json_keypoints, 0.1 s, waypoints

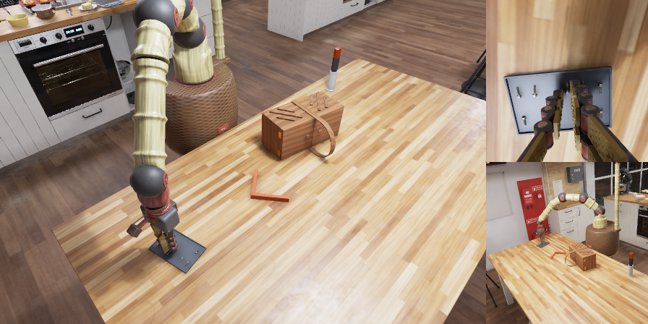R 549 -500 786, 0 0 -100, -98 -19 0, 10. Base. Camera 1090 -684 1587, -55 49 -67, 68 73 -2
{"arm": {"points": [548.8, -500.2, 906.2, 563.6, -497.2, 786.2, 534.0, -502.9, 786.1]}, "base": [0.0, 0.0, 0.000]}

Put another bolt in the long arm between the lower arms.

{"arm": {"points": [549.0, -500.0, 902.6, 563.2, -496.4, 782.6, 533.7, -502.2, 782.7]}, "base": [0.0, -0.6, 0.000]}
